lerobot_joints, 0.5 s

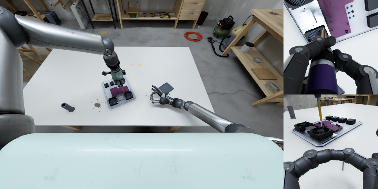R joints 17 40 -55 77 -15 43 116, 501 -73 72, 35 94 -4, 94 -35 0, 0, tips 0 -7 128, 23 78 145, 0 4 129, -23 78 145. L joints 106 26 -128 98 -54 7 -20, 556 154 173, 7 -4 -100, 100 -1 7, 24, tips 0 9 144, 23 -1 147, 0 -33 146, -23 10 140. Torso joints 799. Base. Head 0 60. Camera 122 -1 748, 50 0 -87, 0 -100 0
{"right_j1.pos": 16.7, "right_j2.pos": 40.4, "right_j3.pos": -54.9, "right_j4.pos": 77.2, "right_j5.pos": -15.2, "right_j6.pos": 42.7, "right_j7.pos": 116.2, "right_grip.pos": 0, "right_thumb_x.pos": 0.0, "right_thumb_y.pos": -7.2, "right_thumb_z.pos": 128.1, "right_index_x.pos": 23.0, "right_index_y.pos": 77.5, "right_index_z.pos": 145.1, "right_middle_x.pos": 0.0, "right_middle_y.pos": 3.8, "right_middle_z.pos": 129.4, "right_ring_x.pos": -23.0, "right_ring_y.pos": 78.0, "right_ring_z.pos": 145.1, "left_j1.pos": 106.3, "left_j2.pos": 26.0, "left_j3.pos": -128.1, "left_j4.pos": 98.0, "left_j5.pos": -54.1, "left_j6.pos": 7.2, "left_j7.pos": -19.8, "left_grip.pos": 19, "left_thumb_x.pos": 0.0, "left_thumb_y.pos": 9.0, "left_thumb_z.pos": 144.2, "left_index_x.pos": 23.0, "left_index_y.pos": -1.3, "left_index_z.pos": 146.8, "left_middle_x.pos": 0.0, "left_middle_y.pos": -32.7, "left_middle_z.pos": 146.0, "left_ring_x.pos": -23.0, "left_ring_y.pos": 10.2, "left_ring_z.pos": 139.8, "t1.pos": 799.0, "forward.pos": 0.0, "left.pos": 0.0, "turn_left.pos": 0.0, "pan.pos": -0.1, "tilt.pos": 60.1}

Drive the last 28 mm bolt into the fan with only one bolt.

{"right_j1.pos": 16.7, "right_j2.pos": 40.5, "right_j3.pos": -54.9, "right_j4.pos": 77.2, "right_j5.pos": -15.2, "right_j6.pos": 42.7, "right_j7.pos": 116.1, "right_grip.pos": 0, "right_thumb_x.pos": 0.0, "right_thumb_y.pos": -3.5, "right_thumb_z.pos": 126.1, "right_index_x.pos": 23.0, "right_index_y.pos": 77.8, "right_index_z.pos": 144.7, "right_middle_x.pos": 0.0, "right_middle_y.pos": -1.7, "right_middle_z.pos": 125.9, "right_ring_x.pos": -23.0, "right_ring_y.pos": 78.1, "right_ring_z.pos": 145.2, "left_j1.pos": 106.3, "left_j2.pos": 26.3, "left_j3.pos": -128.1, "left_j4.pos": 98.4, "left_j5.pos": -54.0, "left_j6.pos": 7.0, "left_j7.pos": -19.7, "left_grip.pos": 7, "left_thumb_x.pos": 0.0, "left_thumb_y.pos": -8.9, "left_thumb_z.pos": 134.9, "left_index_x.pos": 23.0, "left_index_y.pos": -0.4, "left_index_z.pos": 146.4, "left_middle_x.pos": 0.0, "left_middle_y.pos": -5.8, "left_middle_z.pos": 137.5, "left_ring_x.pos": -23.0, "left_ring_y.pos": 10.6, "left_ring_z.pos": 139.6, "t1.pos": 799.1, "forward.pos": 0.0, "left.pos": -0.1, "turn_left.pos": 0.0, "pan.pos": -0.1, "tilt.pos": 60.1}
